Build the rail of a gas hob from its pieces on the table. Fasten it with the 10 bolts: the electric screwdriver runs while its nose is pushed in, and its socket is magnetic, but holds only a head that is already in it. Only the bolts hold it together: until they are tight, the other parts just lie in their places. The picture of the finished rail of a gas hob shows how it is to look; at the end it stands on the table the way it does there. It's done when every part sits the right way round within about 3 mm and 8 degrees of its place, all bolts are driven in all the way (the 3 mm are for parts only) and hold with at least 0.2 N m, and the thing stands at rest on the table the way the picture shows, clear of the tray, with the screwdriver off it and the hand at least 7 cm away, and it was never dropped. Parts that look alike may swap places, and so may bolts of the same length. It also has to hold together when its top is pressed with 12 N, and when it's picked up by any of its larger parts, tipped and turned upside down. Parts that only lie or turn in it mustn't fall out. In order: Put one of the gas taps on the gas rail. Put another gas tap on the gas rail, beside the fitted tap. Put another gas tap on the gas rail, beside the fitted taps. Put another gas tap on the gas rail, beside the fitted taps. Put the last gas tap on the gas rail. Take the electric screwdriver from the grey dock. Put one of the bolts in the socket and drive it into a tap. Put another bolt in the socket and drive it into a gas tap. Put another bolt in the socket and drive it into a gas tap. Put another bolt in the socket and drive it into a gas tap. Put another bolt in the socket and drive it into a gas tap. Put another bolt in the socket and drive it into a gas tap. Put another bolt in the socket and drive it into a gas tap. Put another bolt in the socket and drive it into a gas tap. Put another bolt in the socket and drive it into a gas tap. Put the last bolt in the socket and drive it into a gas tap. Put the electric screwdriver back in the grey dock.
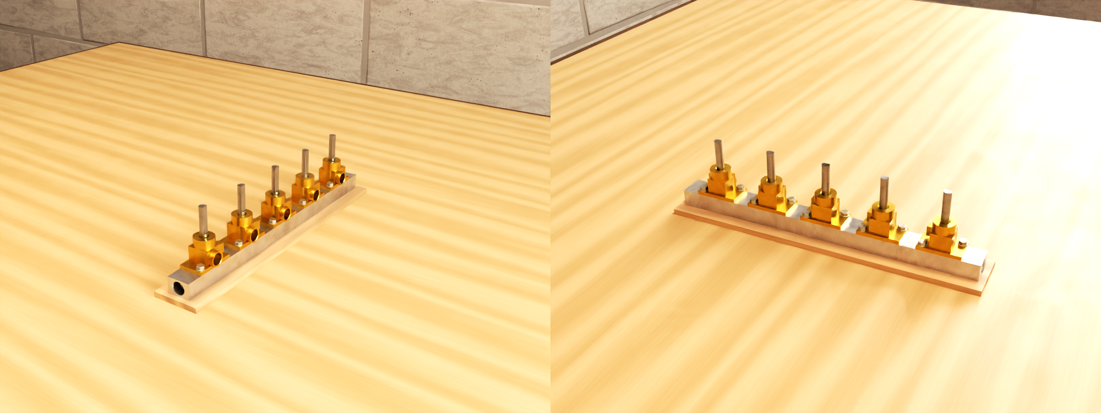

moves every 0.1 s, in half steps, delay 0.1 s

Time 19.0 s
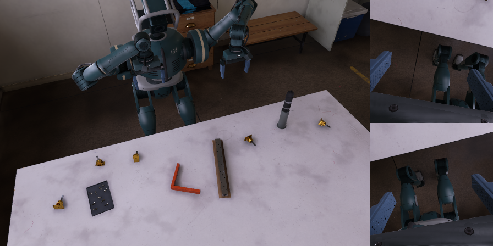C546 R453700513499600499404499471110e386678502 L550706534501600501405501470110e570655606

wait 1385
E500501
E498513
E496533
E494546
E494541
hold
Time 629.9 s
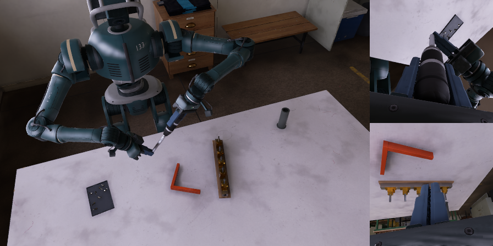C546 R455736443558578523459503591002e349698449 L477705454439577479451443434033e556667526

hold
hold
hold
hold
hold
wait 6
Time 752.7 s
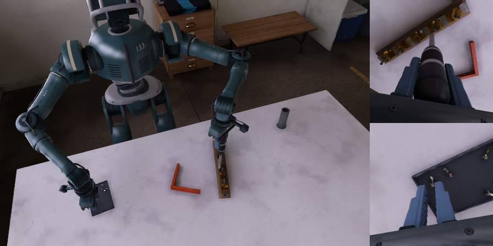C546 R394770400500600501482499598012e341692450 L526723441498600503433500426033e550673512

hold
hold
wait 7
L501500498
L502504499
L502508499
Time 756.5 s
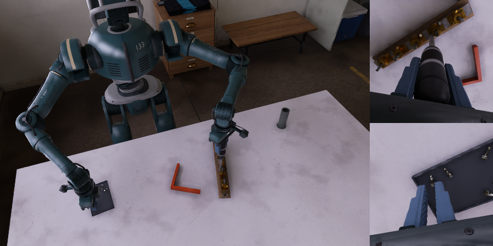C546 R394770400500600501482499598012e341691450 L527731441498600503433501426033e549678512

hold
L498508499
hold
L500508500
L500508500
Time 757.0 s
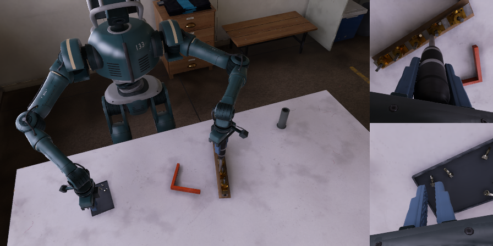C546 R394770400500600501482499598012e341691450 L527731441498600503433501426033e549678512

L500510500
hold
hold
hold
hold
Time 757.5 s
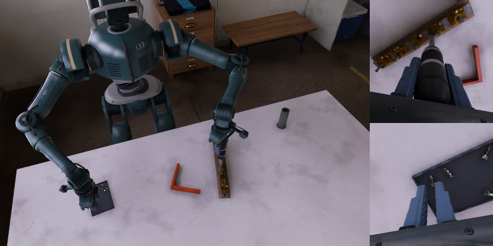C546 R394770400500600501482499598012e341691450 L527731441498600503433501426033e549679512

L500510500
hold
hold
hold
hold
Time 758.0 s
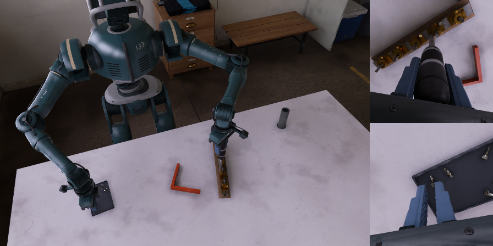C546 R394770400500600501482499598012e341691450 L527732441498600503433501426033e549679512

L500510500
hold
hold
hold
L498510499
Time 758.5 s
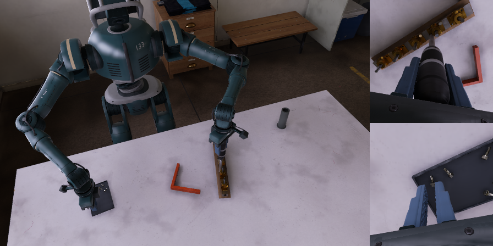C546 R394770400500600501482499598012e341691450 L527732441498600503433501426033e549679512

hold
hold
hold
L500510500
hold
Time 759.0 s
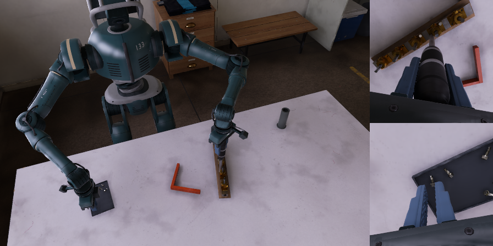C546 R394770400500600501482499598012e341691450 L527732441498600503433501426033e549679512

hold
hold
hold
L500510500
hold
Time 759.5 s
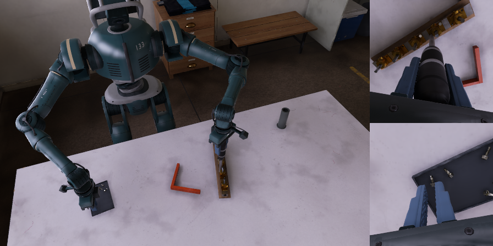C546 R394770400500600501482499598012e341691450 L527732441498600503433501426033e549679512

hold
R500502500
R500504500500502500500
R499510502
R499516502500502500500
R500520500500504500500
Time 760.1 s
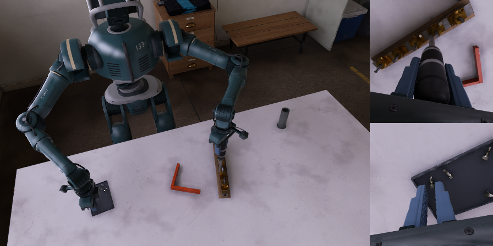C546 R394772400500600501483499599012e341692450 L527732441498600503433501426033e549679512

R500518500
R499514502
R500510500
R501508498
hold
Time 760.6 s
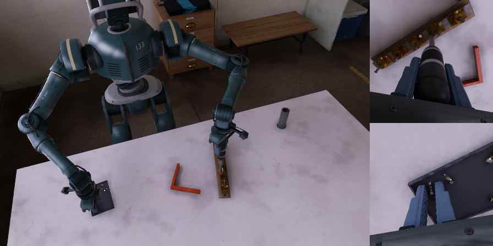C546 R393776400500600501485499599012e342694450 L527732441498600503433501426033e549679512

L500510500
R500500500500500500495
hold
hold
hold
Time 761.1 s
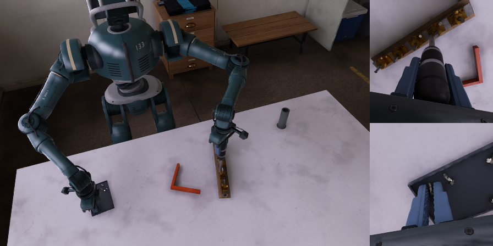C546 R393776400500600500485500599008e342694450 L527732441498600503433501426033e549679512

hold
R504500501
R507500504
R511500505
R513500506
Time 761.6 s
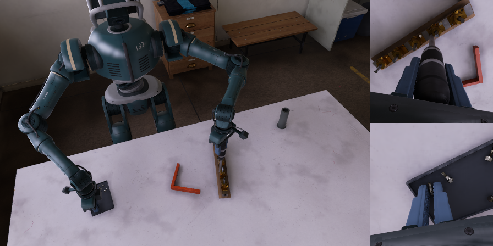C546 R395775401500600500485500599008e342694450 L527732441498600503433501426033e549679512

R514502508
R514502508
R512500508
R509500505502500501504
hold
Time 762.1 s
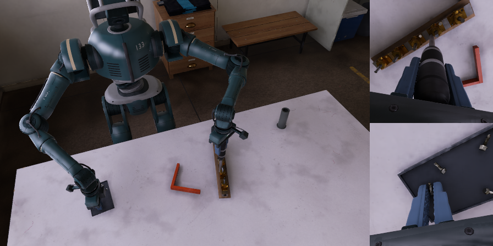C546 R398775403500600501485499599011e343694450 L527732441498600503433501426033e549679512

hold
hold
R500498500
R501494498
R501490498
R494486498
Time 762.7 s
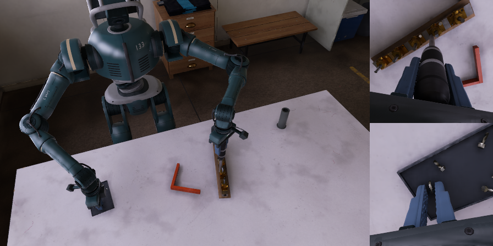C546 R398774403500600501485499599012e343694449 L527732441498600503433501426033e549679512

R489486497
R489488497
R490492497
hold
hold
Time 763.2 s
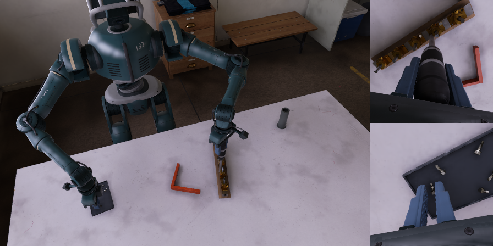C546 R395771402500600501485499599012e341692450 L527732441498600503433501426033e549679512

hold
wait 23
R500504500
R500508500
R499512502498500499500
R498516501
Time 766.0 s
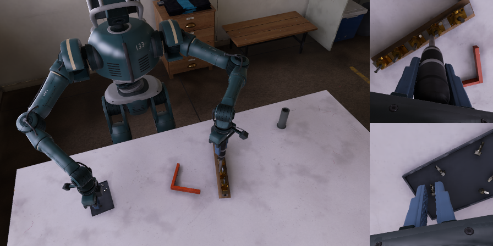C546 R395772403500600501485499599012e341693450 L527732441498600503433501426033e549679512

R498516501
R500514500500498500500
R500510500
R500506500
hold
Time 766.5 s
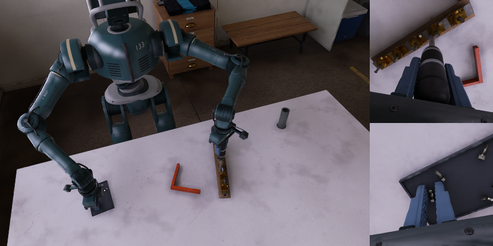C546 R395776403500600500484500599012e341694451 L527732441498600503433501426033e549679512

R500504500502500501487
hold
hold
hold
hold
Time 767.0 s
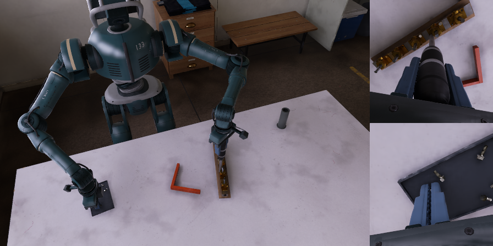C546 R395776403500600501484499599002e341694450 L527732441498600503433501426033e549679512

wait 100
R501498498 L501506498
R501492498 L501500498
R504478501501500498500 L501484498
R508464507501500496500 L502466499
R524456518502496492500 L502444499
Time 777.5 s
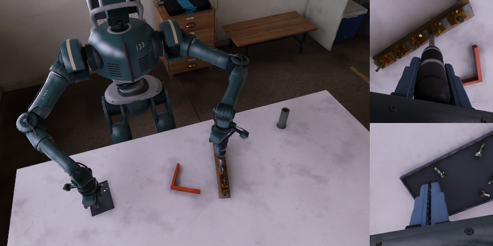C546 R395772403501600501484499599002e341693450 L527730441498600503433501426033e549678512

R545454530505494485500 L498430499
R563458542506492479500 L489434503499500504500
R570464550509490476500 L477444508497500510500
R575466556508488473500 L456456516493500517500
R578462555509488471500 L431468521491500524500
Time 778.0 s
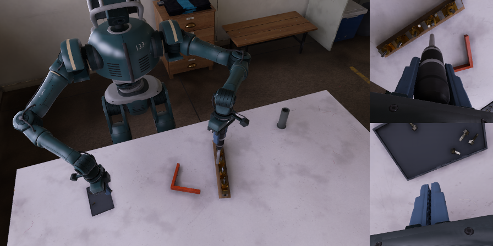C546 R413760415520598508475497597002e338691451 L522713442491600500433494426033e551673513

R578460553509490471500 L416476523489500530500
R577460550507490471500 L411478525488500534500
R577460550506490473500 L410480527485502535500
R579458551506490473500 L411480525485502535500
R579460551504490472500 L409482525487500536500
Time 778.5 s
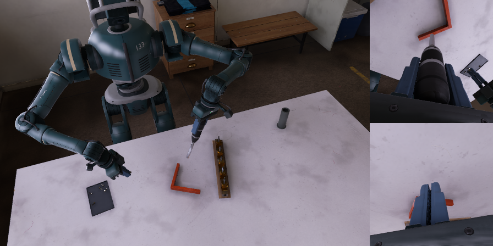C546 R434748430544588517465499594002e340694451 L498707449461591488439465429033e553677520

R575462548504490472500 L409486525487500536500e507516525
R565470542505492476500e516512494 L418488521488500532500
R554482535503494482500 L433490515491500524500
R539494524502498488500 L452496506493500515500
R521502515 L475502501498500508500
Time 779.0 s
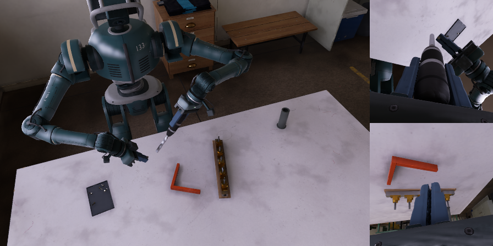C546 R451742440558578523460504591002e345698450 L478705454441578480450445434033e554681524

R508504507 L490504499499500504500
hold
hold
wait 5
L499498502499500502500
hold
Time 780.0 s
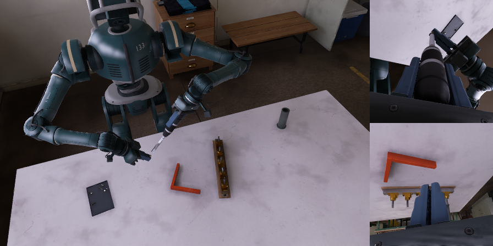C546 R452742441559578523460504591002e346698450 L476706454439577479451444434033e554682524

hold
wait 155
R502498501
R501496502
R503492505
R505486506
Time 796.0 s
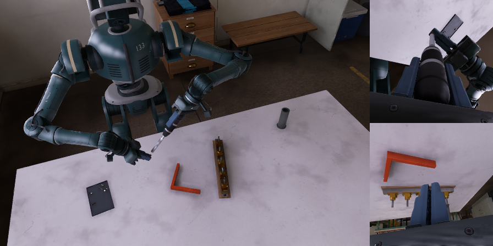C546 R452741441559578523460504591002e346698450 L476706454439576479451443434033e554682524

R508484509
R508488507
R507490504
R505490504
R506490502
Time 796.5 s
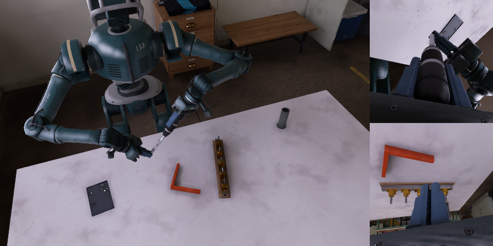C546 R454738443558578522460504592002e347697449 L476705454439576480451443434033e554682524

R508490502
R510488503
R510488503
R510490503
L496504499
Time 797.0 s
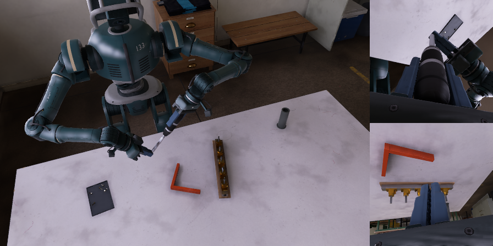C546 R455737443558578522460503592002e348696448 L477705454439577480451444434032e554682524

R505492504
hold
hold
hold
hold
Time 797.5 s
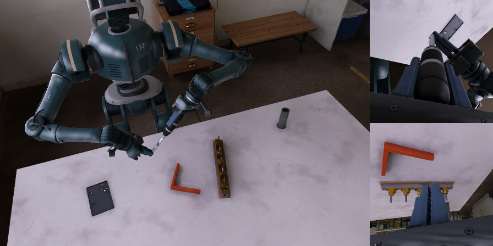C546 R455737443558578522460503592002e348696448 L477705454439577480451443434033e554682524

hold
hold
hold
hold
hold
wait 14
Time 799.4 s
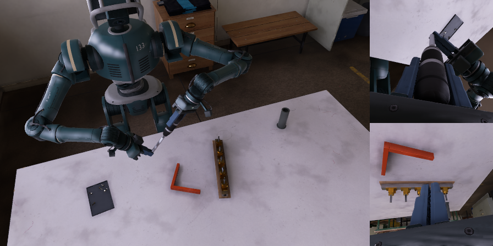C546 R455737443558578522460503592002e348696448 L477705454439577480451444434033e554682524

hold
hold
hold
hold
hold
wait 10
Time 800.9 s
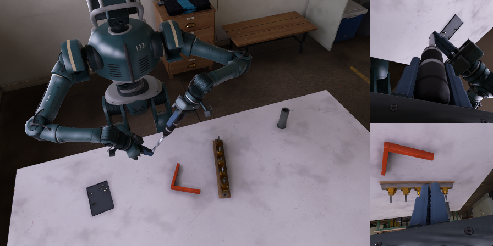C546 R455737443558578522460503592002e348696448 L477705454439577480451443434033e554682524

hold
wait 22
L498500501
R503496503499498498514 L498498501
R503496503499498498510
R504498501
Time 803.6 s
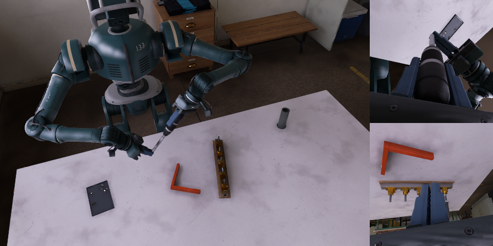C546 R455737443558578522459504591002e348696448 L477705454439577480451444434033e554682524

hold
hold
R503496503501500498500
hold
hold
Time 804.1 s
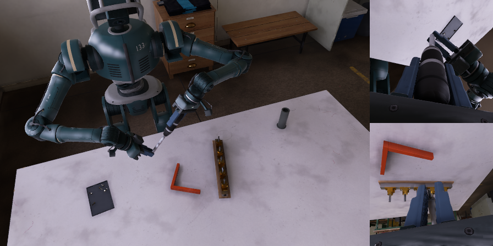C546 R455737443558578523459504591011e348696448 L477705454440577479451443434033e554682524

R502496499 L498500501
R496490499 L501498502
R487486494500500500500 L511494505502502499500
R472490489497498503500 L533494508505502491500
R456502480494496507500 L556494509507500483500
R442518470490494512500 L577504509510498474500
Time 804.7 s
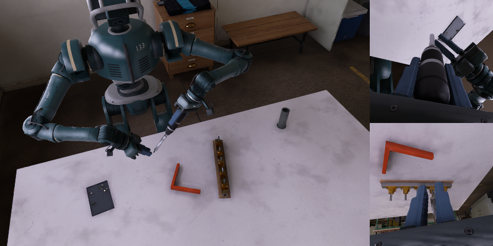C546 R451735442557579522458505591012e344694449 L482704455443580482448447433033e555679526

R432532461488492517500 L591512511512500468500
R425540459488490519500 L601514512515500465500e507474506
R423544458485490521500e474484509 L605514511516500461500
R424546460485488521500 L608514510517500459500e500480500
R424548460487488521500 L608516510514500460500
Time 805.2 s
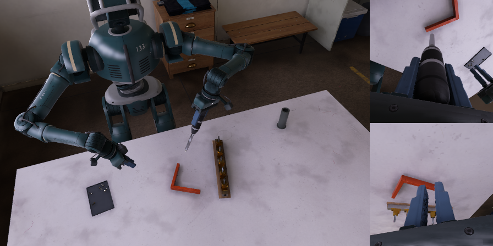C546 R432744431541590516450508586012e337690451 L509707458472596493435476428033e556673527

R424552460489488524500 L595524510512500466500
R425546457487488523500 L579526509511498472500
R424542454487488521500 L552534507508498480500
R423542452487488521500 L527542506503500489500
R422546454489488524500 L511546503
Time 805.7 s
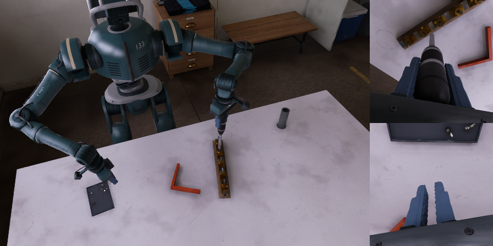C546 R411758419520598509439506579012e334689453 L529715461497600503433500426033e557674529

R425546457489488522500 L504540501
R432544463492490520500 L500528500
R442536470493492517500 L498514499
R460524480495494511500 L500504500
R476512489496496507500
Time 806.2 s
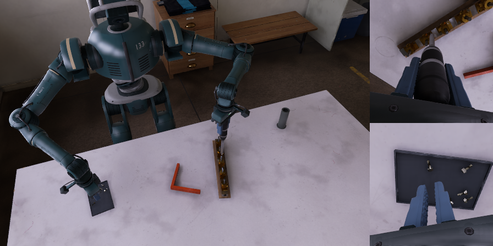C546 R392769409502600502431500572012e334690453 L530724461498600503433501426033e557676530

R490506497
R498502499
hold
L498498499501500498500
hold
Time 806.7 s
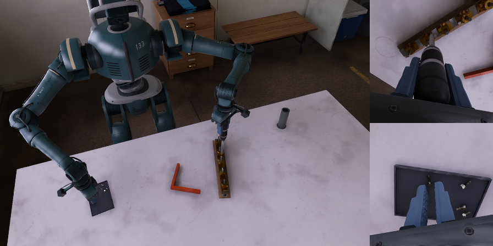C546 R390770408500600501430499571012e334690453 L530724461498600503433501426033e557676530

hold
hold
hold
hold
hold
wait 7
